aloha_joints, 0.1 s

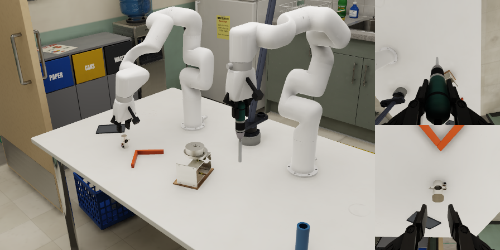R joints 5 -6 -10 144 -21 43 -79, 439 -401 115, -1 -23 -97, 100 0 -1, 39. L joints -2 -26 8 118 3 87 81, 403 280 371, 1 1 -100, 97 -24 1, 33. Camera 1446 1160 953, -61 -67 -42, -73 69 -5
[-0.027, -0.449, 0.133, 2.061, 0.052, 1.514, 1.420, 0.37, 0.091, -0.098, -0.179, 2.516, -0.371, 0.749, -1.380, 0.44]

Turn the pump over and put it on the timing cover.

[-0.027, -0.448, 0.133, 2.058, 0.052, 1.516, 1.421, 0.00, 0.061, -0.078, -0.311, 2.472, 0.013, 0.767, -1.825, 0.44]
